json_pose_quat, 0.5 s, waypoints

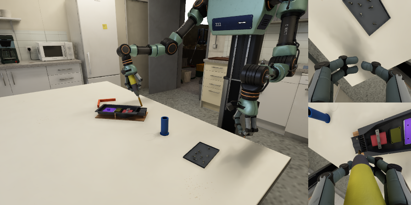R 543 -340 937, -15 27 -95, 47 -83 -31, 28, tips 0 -22 145, 12 23 146, -12 22 146. L 456 288 872, 0 -1 -100, -56 -83 1, 5, tips 0 12 130, 12 -11 130, -12 -10 131. Base. Camera 1102 527 1221, -59 -73 -35, -78 63 0
{"right": {"position": [0.543, -0.340, 0.937], "rotation": [0.152, -0.955, -0.254, 0.039], "gripper": 0.028, "thumb": [0.000, -0.022, 0.145], "index": [0.012, 0.023, 0.146], "middle": [-0.012, 0.022, 0.146]}, "left": {"position": [0.456, 0.288, 0.872], "rotation": [0.008, 0.955, -0.295, 0.000], "gripper": 0.005, "thumb": [0.000, 0.012, 0.130], "index": [0.012, -0.011, 0.130], "middle": [-0.012, -0.010, 0.131]}, "base": [0.000, 0.000, 0.000]}

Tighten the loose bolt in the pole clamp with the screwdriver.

{"right": {"position": [0.548, -0.298, 0.957], "rotation": [0.049, -0.989, -0.136, 0.017], "gripper": 0.013, "thumb": [0.000, 0.002, 0.135], "index": [0.012, 0.002, 0.139], "middle": [-0.012, 0.003, 0.140]}, "left": {"position": [0.456, 0.289, 0.872], "rotation": [0.008, 0.955, -0.295, 0.001], "index": [0.012, -0.012, 0.131], "middle": [-0.012, -0.011, 0.130]}}
